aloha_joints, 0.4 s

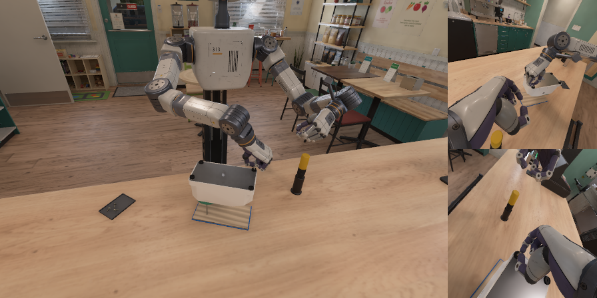R joints 72 17 -73 61 92 -69 -35, 625 -13 208, -14 -6 -99, 26 96 -10, 0, tips 18 35 106, 20 51 107, 7 45 64, -10 42 57, -21 41 52. L joints 38 27 -11 85 85 -87 9, 570 156 300, -38 -66 -64, -87 50 0, 6, tips 18 -32 106, 18 -62 107, 6 -43 74, -10 -40 66, -21 -39 59. Torso joints 766. Base. Camera 1192 -284 687, -81 22 -55, 25 97 2
[0.657, 0.479, -0.193, 1.491, 1.477, -1.518, 0.157, 0.06, 0.018, -0.032, 0.106, 0.018, -0.062, 0.107, 0.006, -0.043, 0.074, -0.010, -0.040, 0.066, -0.021, -0.039, 0.059, 1.252, 0.289, -1.271, 1.062, 1.614, -1.199, -0.615, 0.00, 0.018, 0.035, 0.106, 0.020, 0.051, 0.107, 0.007, 0.045, 0.064, -0.010, 0.042, 0.057, -0.021, 0.041, 0.052, 0.766, 0.000, 0.000, 0.000]

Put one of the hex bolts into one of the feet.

[0.651, 0.478, -0.194, 1.488, 1.476, -1.513, 0.149, 0.07, 0.018, -0.031, 0.107, 0.018, -0.062, 0.107, 0.006, -0.043, 0.074, -0.010, -0.040, 0.066, -0.021, -0.039, 0.059, 1.246, 0.287, -1.271, 1.058, 1.612, -1.194, -0.621, 0.00, 0.018, 0.037, 0.105, 0.020, 0.047, 0.105, 0.007, 0.045, 0.064, -0.011, 0.042, 0.057, -0.021, 0.041, 0.052, 0.766, 0.000, 0.000, 0.000]
